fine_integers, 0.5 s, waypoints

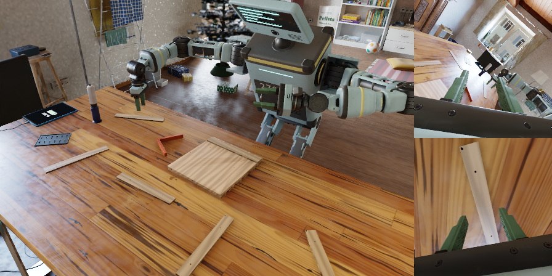R 455 -619 76, -1 1 -100, 90 43 0, 56. L 500 90 340, 42 -91 0, -78 -37 50, 50. Base. Camera 1456 574 818, -68 -51 -53, -60 80 1
45530,-61862,7619,-16665,-26506,-58,5648,50016,8974,33992,16195,-5108,11417,5049,0,0,0

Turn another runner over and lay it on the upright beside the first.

46304,-63281,1341,-16710,-26614,-28,5648,50008,8972,33988,16188,-5122,11409,5049,-2,2,0
